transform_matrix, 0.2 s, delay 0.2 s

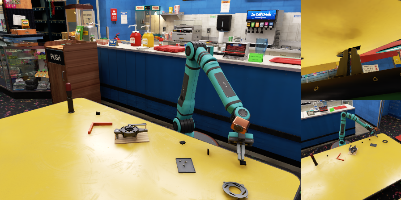R 636 459 802, 78 17 -60, -20 98 1, 4. Base. Camera 1694 492 1424, -85 -41 -33, -43 90 0
matrix: -0.587 -0.204 0.783 0.636 -0.117 0.979 0.168 0.459 -0.801 0.007 -0.598 0.802; gripper: 0.004
base: 0.000 0.000 0.000

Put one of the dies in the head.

matrix: -0.721 -0.317 0.617 0.642 -0.240 0.948 0.207 0.385 -0.651 0.002 -0.759 0.817; gripper: 0.000
